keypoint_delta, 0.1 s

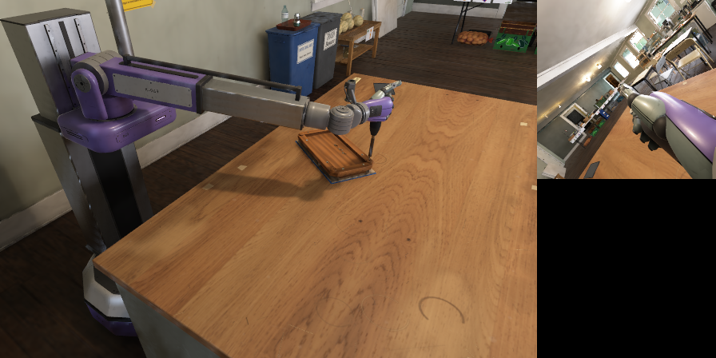R 352 443 1088, 25 6 97, 97 -3 -25, 0, tips 66 95 79, 22 34 69, 5 33 73, -11 31 73, -28 43 76. Base. Camera 698, -1 58 82, 100 2 0

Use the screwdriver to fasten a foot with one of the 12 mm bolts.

R501501501501501501501501501t499501500i500501497m500500495r500500495l500500499 B500500500
